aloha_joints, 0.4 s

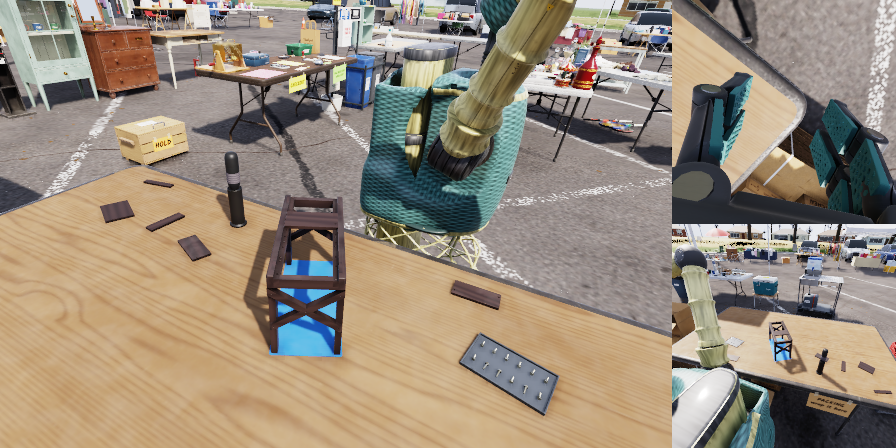R joints 162 24 9 104 -29 -64 77, 681 -328 249, 0 0 -100, 88 48 0, 64. Torso joints 429. Base. Camera 308 -1214 564, -45 72 -53, 83 55 5
[2.834, 0.422, 0.161, 1.815, -0.508, -1.115, 1.348, 0.57, 0.429, 0.000, 0.000, 0.000]

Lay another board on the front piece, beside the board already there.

[2.845, 0.432, 0.149, 1.823, -0.514, -1.113, 1.353, 0.57, 0.430, -0.008, 0.000, -0.017]
